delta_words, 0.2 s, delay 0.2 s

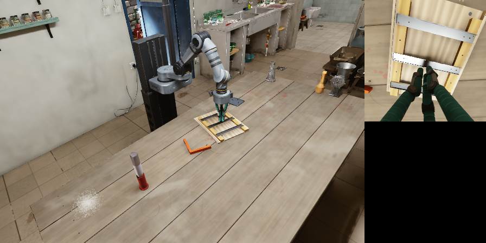R 172 835 1158, 0 100 -1, 14 0 99, 10. Base. Camera 1657, -6 58 81, 99 10 0

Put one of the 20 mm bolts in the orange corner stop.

R right 52 down 1 away 81 ccw 15 open 1
